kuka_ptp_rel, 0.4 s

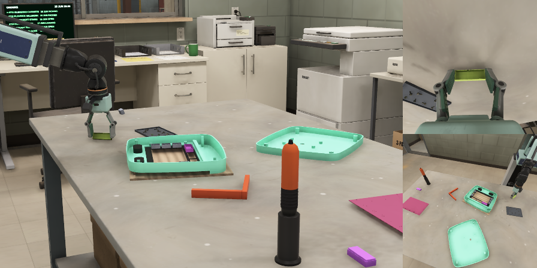R joints 15 72 18 17 6 -70 -73, 515 -105 23, 6 10 -99, -83 56 1, 64. Torso joints 675. Base. Camera 70 -1980 473, 38 89 -23, 92 -40 -1

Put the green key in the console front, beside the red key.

PTP_REL {A1 -9.44, A2 -0.15, A3 21.8, A4 21.9, A5 -19.11, A6 -12.11, A7 13.95}
GRIP(54.2)
